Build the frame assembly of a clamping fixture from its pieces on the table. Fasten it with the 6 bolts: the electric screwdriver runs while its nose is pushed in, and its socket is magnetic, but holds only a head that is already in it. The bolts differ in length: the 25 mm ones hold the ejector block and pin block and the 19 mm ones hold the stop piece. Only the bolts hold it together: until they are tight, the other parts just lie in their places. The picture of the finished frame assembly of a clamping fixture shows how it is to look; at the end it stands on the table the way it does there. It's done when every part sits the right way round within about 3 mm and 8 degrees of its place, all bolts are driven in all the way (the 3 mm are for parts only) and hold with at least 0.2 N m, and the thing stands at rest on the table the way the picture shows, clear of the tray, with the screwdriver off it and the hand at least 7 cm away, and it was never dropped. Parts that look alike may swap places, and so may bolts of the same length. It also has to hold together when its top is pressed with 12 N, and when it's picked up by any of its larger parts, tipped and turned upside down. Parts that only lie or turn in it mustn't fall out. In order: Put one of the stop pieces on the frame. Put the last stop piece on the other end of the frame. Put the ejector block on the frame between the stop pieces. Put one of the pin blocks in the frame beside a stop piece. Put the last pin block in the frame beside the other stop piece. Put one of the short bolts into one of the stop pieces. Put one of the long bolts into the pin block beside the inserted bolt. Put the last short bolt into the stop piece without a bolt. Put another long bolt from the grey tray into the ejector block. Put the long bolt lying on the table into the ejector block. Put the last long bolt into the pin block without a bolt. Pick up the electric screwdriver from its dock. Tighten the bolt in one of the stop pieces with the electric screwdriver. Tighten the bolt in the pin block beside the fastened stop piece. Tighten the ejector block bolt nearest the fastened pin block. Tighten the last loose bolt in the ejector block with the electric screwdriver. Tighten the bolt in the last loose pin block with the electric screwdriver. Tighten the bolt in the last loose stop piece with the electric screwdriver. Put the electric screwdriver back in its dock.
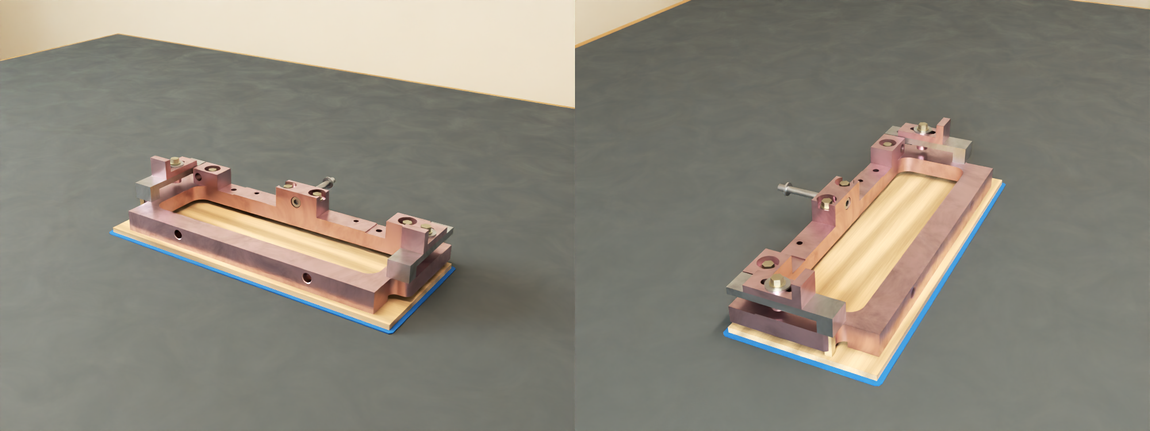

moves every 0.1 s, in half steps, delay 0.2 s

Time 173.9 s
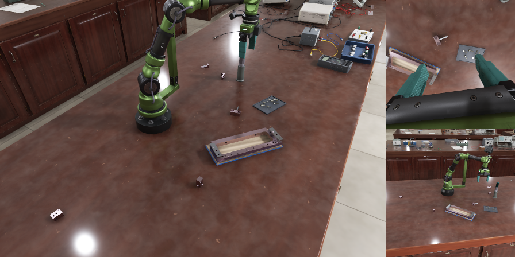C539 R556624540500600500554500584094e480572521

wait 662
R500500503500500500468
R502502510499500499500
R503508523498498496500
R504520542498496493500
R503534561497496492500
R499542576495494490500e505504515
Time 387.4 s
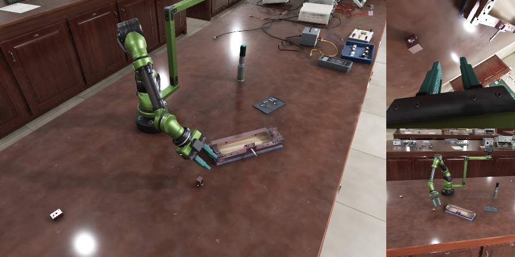C539 R511674423565575489554465576038e447574475

R466522487475500518500
R473526491479500516500e510500501
R479528496485500513500
R489522497490500507500e511504494
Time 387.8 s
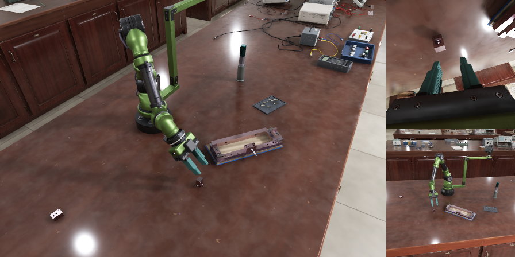C539 R501679419555578470557491582038e449573478

R494514497496500504500
R500506500
hold
hold
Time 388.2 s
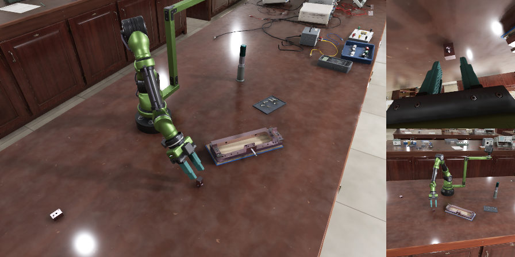C539 R499684419550579466557500582038e451573477

hold
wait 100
R500504500
R500510500
R500520500e514508485
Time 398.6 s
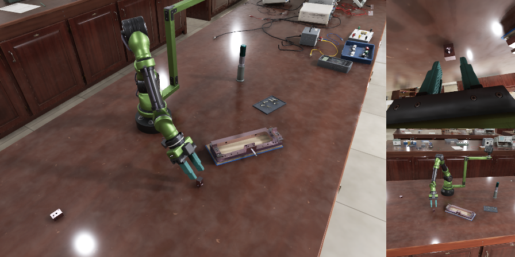C539 R499684419550579466557499582038e451573477

R500532500
R500534500e525516477
R500530500
R501524499
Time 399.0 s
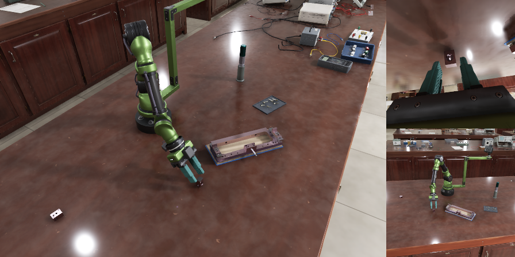C539 R499690419550579466557499582038e454576472

R501516499
R500510500
R500504500
hold
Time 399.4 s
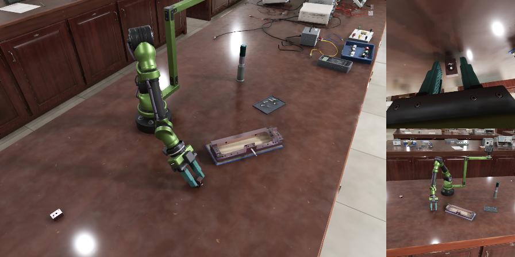C539 R499694419550579466557499582038e456578469

hold
R500500500500500500462
hold
hold
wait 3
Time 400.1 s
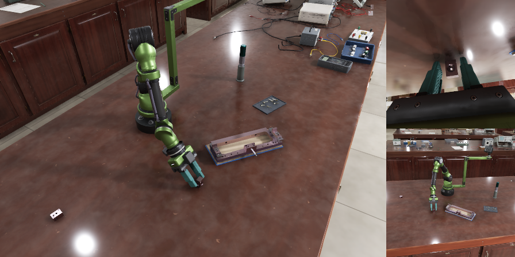C539 R499694419550579466557499582029e456578469

hold
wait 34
R500494500
R500486500
R507470501503502497500
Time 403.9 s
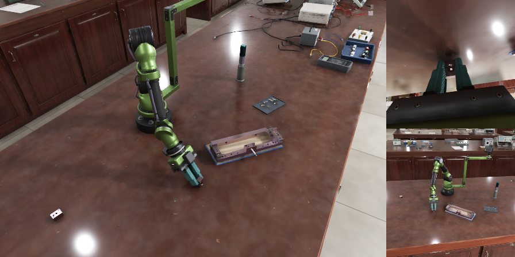C539 R499693419550579466557499582021e456578470

R517452502508508494500
R527446503517514491500
R537454507522518488500
R544464509526522487500
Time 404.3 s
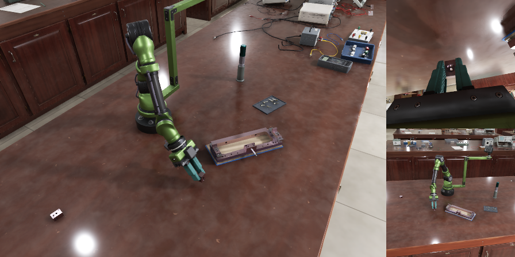C539 R502686419551579467560494580021e454575474

R545472507528524485500
R541476509528524485500
R541480512526522487500
R544482511528522488500
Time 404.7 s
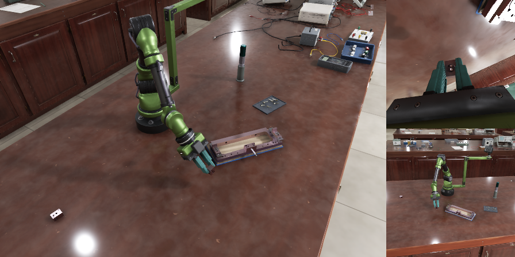C539 R512678421555580475571471564021e457572480

R544484511528524488500
R544486511528524488500
R544488514529522489500
R543490516529522489500
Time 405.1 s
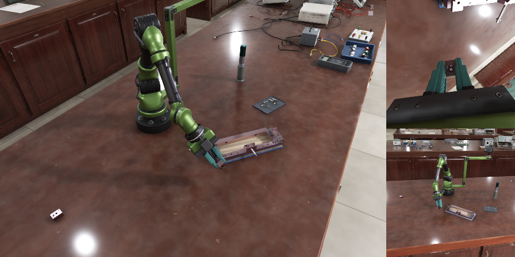C539 R520675423558579481577455546021e460572481

R543492519528524491500
R542492520528524491500
R542492520529522492500
R540494521529522492500
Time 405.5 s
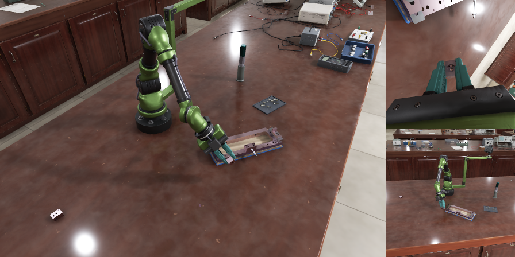C539 R530673427561578488579442521021e464573481

R542494523529522492500
R542494523529522492500
R543496524531520493500
R546496524531520493500
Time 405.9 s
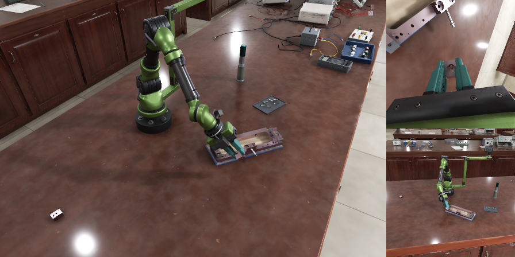C539 R539671431564577495577436495021e468574481

R545496526531522493500
R543496527530522495500
R542498529531520496500
R542500531531520496500
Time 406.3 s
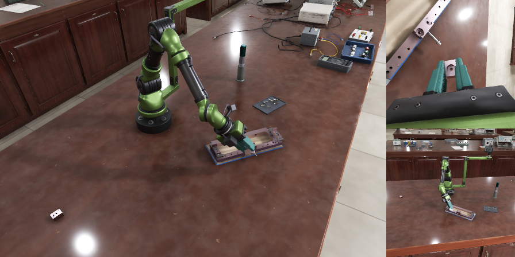C539 R548670437567574502571437468021e472576480

R542502531531520496500
R541502533531520496500
R538502533531520499500
R536504534531520499500
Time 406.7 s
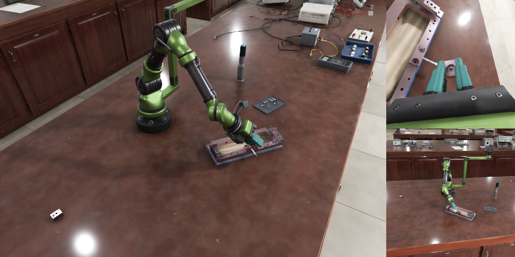C539 R558671443570571508562446444021e476577480

R536506537532518498500
R535508536533518500500
R535506536533518500500
R535508536533518500500
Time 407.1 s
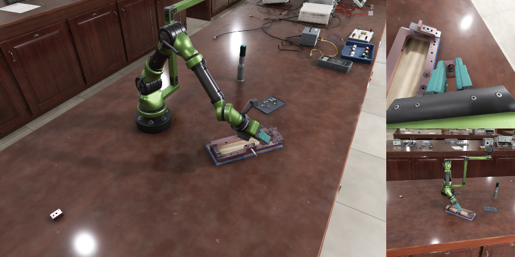C539 R566672452572568516551464422021e482580480

R535510539533518500500
R535514539531518502500
R532516539530516501500
R526522533526514502500
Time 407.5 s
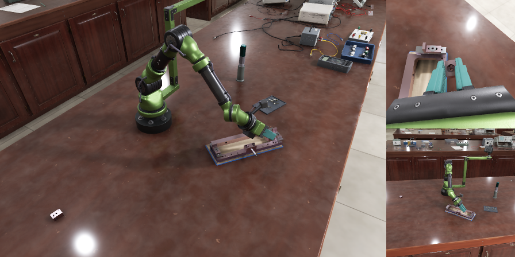C539 R573674459574564522541483410021e485582479

R521534528520510502500
R515536517513506501500
R506528505
R500516500
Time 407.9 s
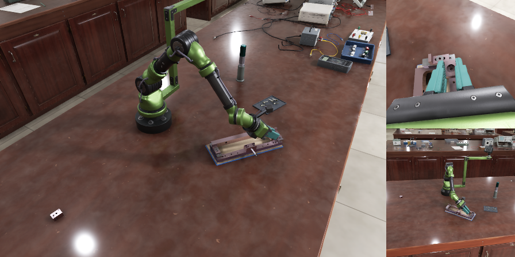C539 R579681466575561526533500405021e491588477

hold
hold
hold
hold
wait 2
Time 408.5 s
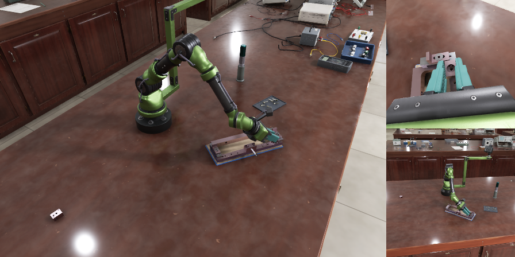C539 R579683466575561526532501405021e492589476

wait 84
R503500500
R503502500
R504506501
R504510501
R504510501
R504508501
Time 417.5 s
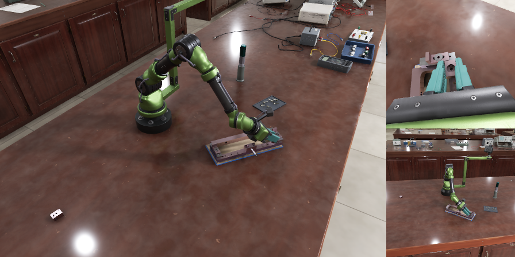C539 R580684466575561526532501405021e493590476

R503508500
R500510500
R500508500
R500506500
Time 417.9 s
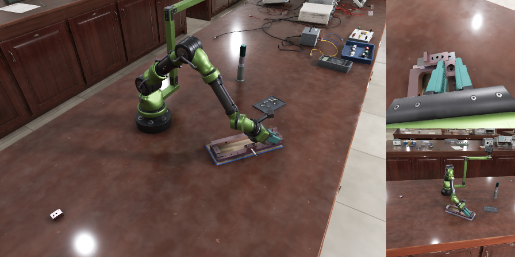C539 R580686466575561526532500405021e494591475

hold
R500504500
hold
hold
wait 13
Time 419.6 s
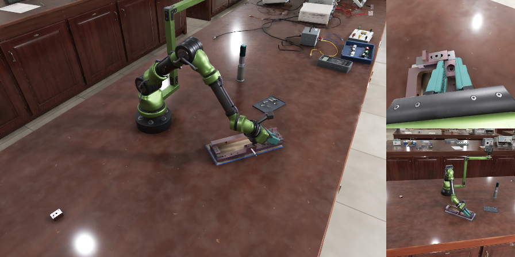C539 R580687466575561526532501405021e494591475

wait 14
R500504500500500500514
R500504500500500500508
hold
hold
hold
hold
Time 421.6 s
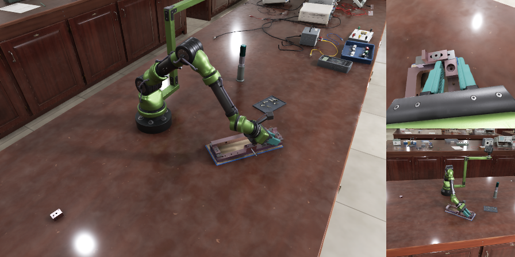C539 R580687466575561526532501405029e494592475

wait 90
R500498500
R500490500
R500478497
R495462487499500501500
R489452476496500504509
R479456450493500507500
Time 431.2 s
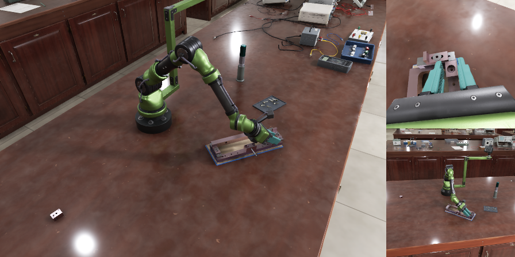C539 R580684466575561526532501405029e492589476

R468464426490498510500
R459474409488496513500
R456480406489496514500
R452484408489498514500
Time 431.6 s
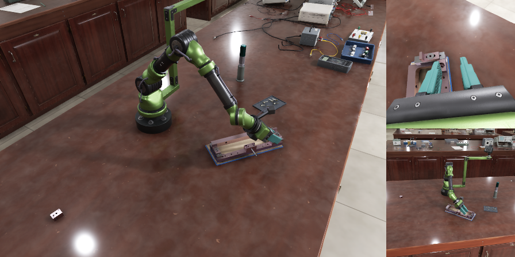C539 R576676456572565523533498406038e489585478

R448486410488498516500
R442488410486496515500
R438488411486496515500
R434490413488498516500
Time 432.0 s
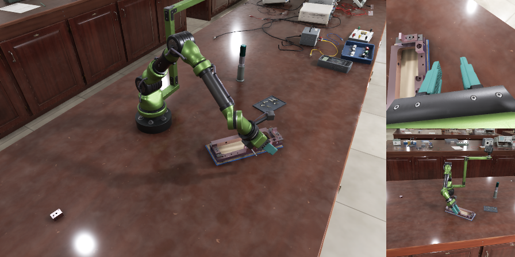C539 R564671433562576518536492407038e487586474

R431492416488496516500
R427496417489496514500
R424496420489496514500
R422496429488496516500
